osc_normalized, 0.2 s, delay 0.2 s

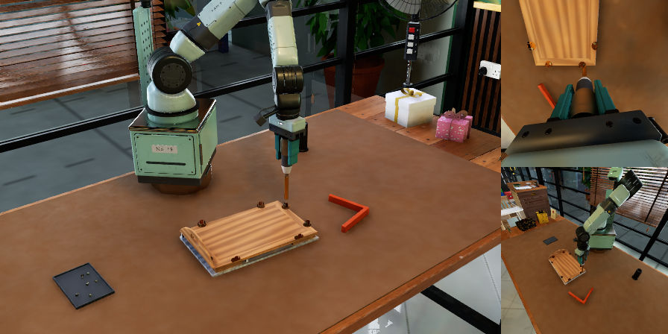R 355 -157 179, 0 0 -100, -76 65 0, 37. Camera 485 -1601 875, -14 88 -45, 99 15 -2

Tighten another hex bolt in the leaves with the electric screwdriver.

[0.018, -0.009, -0.026, 0.000, 0.000, 0.000, 1.00]
